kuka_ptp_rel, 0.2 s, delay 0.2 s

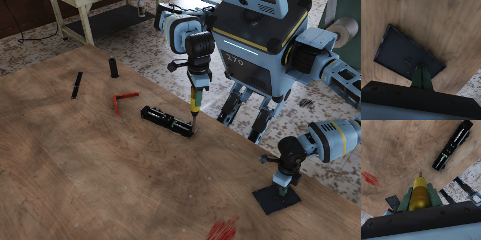R joints 139 -1 -92 68 -71 96 102, 517 61 283, 0 0 -100, -54 -84 0, 35. L joints 117 73 -108 110 76 -76 130, 440 433 16, 0 14 -99, -100 0 0, 2. Torso joints 369. Base. Camera 1092 535 879, -53 -50 -68, -70 72 1

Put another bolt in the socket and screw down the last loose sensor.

R: GRIP(25.1)
L: PTP_REL {A1 1.22, A2 -0.15, A3 1.81, A4 0.71, A5 2.56, A6 -1.93, A7 0.37}
L: GRIP(0.0)
